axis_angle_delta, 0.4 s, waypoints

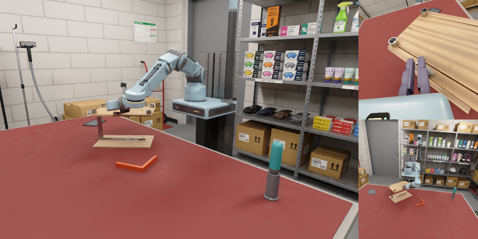R 688 61 214, -1 -94 -35, -100 1 0, 7. Base. Camera 1221 1089 450, -66 -71 -26, -73 68 1

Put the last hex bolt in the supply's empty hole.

position: 0.0 -0.9 -1.2; rotation: 0.37 0.48 0.80 0.1; gripper: 0.8
base: 0.0 0.0 0.0
